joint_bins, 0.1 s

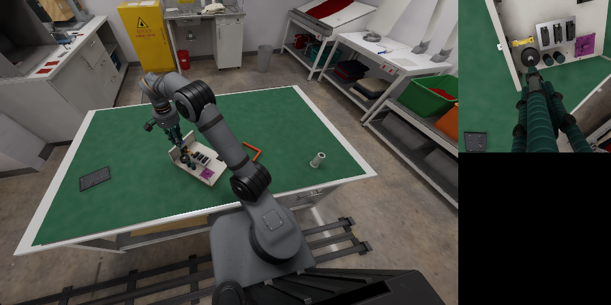R joints -14 -22 40 69 -25 85 26, 564 296 181, -2 -1 -100, -26 -97 2, 30. Torso joints 705. Base. Camera 12 153 770, 58 -13 -80, -22 -98 0

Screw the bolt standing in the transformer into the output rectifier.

129 128 128 130 129 126 128 2 128 128 128 128
